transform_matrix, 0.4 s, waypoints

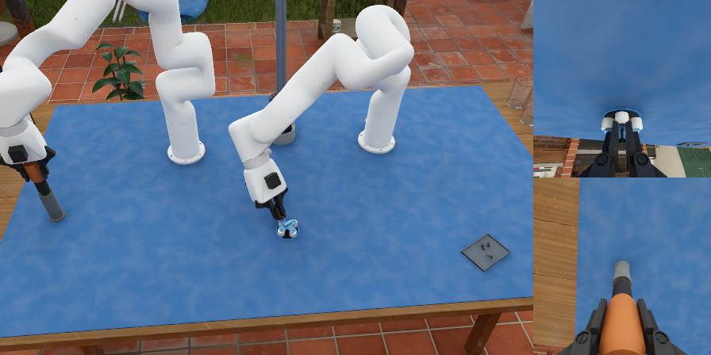R 315 -702 190, 0 0 -100, -17 98 0, 38. L 389 -51 49, 47 34 -82, -57 82 1, 8. Camera 1238 -154 1045, -70 6 -71, 8 100 0
right matrix: -0.985 -0.173 -0.001 0.315 -0.173 0.985 -0.002 -0.702 0.001 -0.002 -1.000 0.190; gripper: 0.038
left matrix: -0.675 -0.570 0.468 0.389 -0.458 0.822 0.339 -0.051 -0.578 0.014 -0.816 0.049; gripper: 0.008

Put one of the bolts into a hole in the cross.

right matrix: -0.983 -0.182 0.001 0.315 -0.182 0.983 -0.002 -0.702 -0.001 -0.002 -1.000 0.190; gripper: 0.028
left matrix: -0.677 -0.573 0.462 0.388 -0.464 0.820 0.336 -0.051 -0.571 0.013 -0.821 0.046; gripper: 0.000
